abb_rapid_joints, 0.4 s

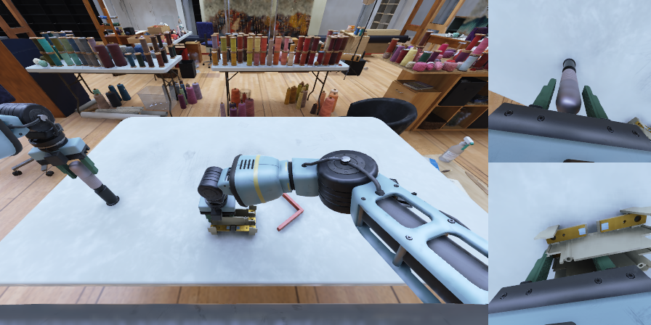R joints 101 -5 -108 73 84 -71 -98, 447 84 35, -1 0 -100, -2 -100 0, 67. L joints 121 60 -112 64 -80 80 -160, 544 549 180, 0 0 -100, 32 -95 0, 51. Torso joints 444. Base. Head 0 45. Camera 174 0 599, 71 0 -71, 0 -100 0
T_ROB_R: MoveAbsJ [101.1,-4.6,-107.9,73.4,83.8,-70.8,-98.2], vmax, fine, tool0;
T_ROB_R: g_MoveTo 67.1;
T_ROB_L: MoveAbsJ [121.5,60.3,-112.1,63.7,-79.6,79.6,-159.8], vmax, fine, tool0;
T_ROB_L: g_MoveTo 51.3;
Set_torso [444.0];
Set_base [0.0,0.0,0.0];
Set_head [0.0,45.1];

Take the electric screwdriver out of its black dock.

T_ROB_R: g_MoveTo 56.9;
T_ROB_L: MoveAbsJ [118.8,60.0,-112.0,63.0,-79.5,77.0,-160.2], vmax, fine, tool0;
Set_base [-0.1,0.1,0.0];
Set_head [-0.1,45.1];
